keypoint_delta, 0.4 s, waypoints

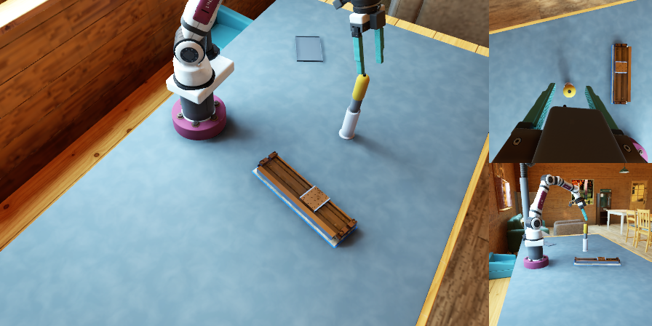R 323 667 829, 23 93 -30, -79 0 -61, 60. Camera 946, 0 80 61, 100 0 0

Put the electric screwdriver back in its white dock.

done
